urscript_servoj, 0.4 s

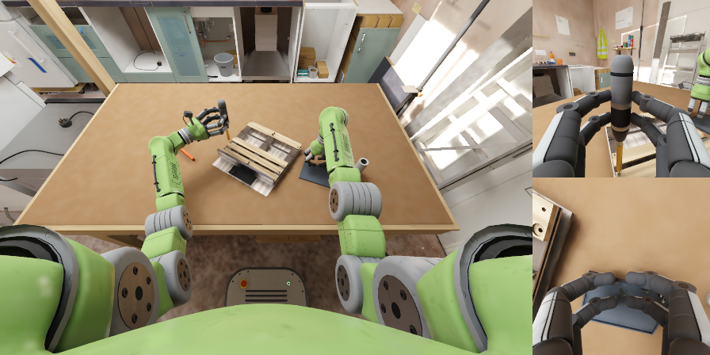R joints 3 12 68 14 37 -113 126, 601 -227 781, 2 0 -100, -4 -100 0, 12, tips 18 -15 131, 18 13 131, -18 13 131, -18 -13 131. L joints 20 12 36 47 113 -83 29, 706 176 953, 64 -77 1, -77 -64 0, 22, tips 18 19 145, 18 -19 146, -18 -19 146, -18 19 146. Torso joints 622. Base. Head 0 58. Camera 104 1 1455, 53 0 -85, 0 -100 0
servoj([0.0547, 0.2031, 1.1856, 0.2528, 0.6453, -1.9745, 2.2068]) # right
rq_move(231) # right
set_thumb([0.018, -0.015, 0.131]) # right
set_index([0.018, 0.013, 0.131]) # right
set_middle([-0.018, 0.013, 0.131]) # right
set_ring([-0.018, -0.013, 0.131]) # right
servoj([0.3526, 0.2150, 0.6242, 0.8260, 1.9644, -1.4479, 0.5091]) # left
rq_move(210) # left
set_thumb([0.018, 0.019, 0.145]) # left
set_index([0.018, -0.019, 0.146]) # left
set_middle([-0.018, -0.019, 0.146]) # left
set_ring([-0.018, 0.019, 0.146]) # left
set_torso([0.622])
set_base([0.000, 0.000, 0.0000])
set_head([-0.0003, 1.0105])

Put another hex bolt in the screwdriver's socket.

servoj([0.0559, 0.2030, 1.1575, 0.2725, 0.6382, -1.9613, 2.1986]) # right
rq_move(238) # right
set_thumb([0.018, -0.013, 0.130]) # right
set_index([0.018, 0.012, 0.131]) # right
set_middle([-0.018, 0.013, 0.130]) # right
set_ring([-0.018, -0.013, 0.130]) # right
servoj([0.3526, 0.2127, 0.6312, 0.8095, 1.9696, -1.4470, 0.4954]) # left
rq_move(241) # left
set_thumb([0.018, -0.009, 0.132]) # left
set_index([0.019, 0.023, 0.120]) # left
set_middle([-0.017, 0.023, 0.121]) # left
set_ring([-0.018, -0.025, 0.115]) # left
set_torso([0.626])
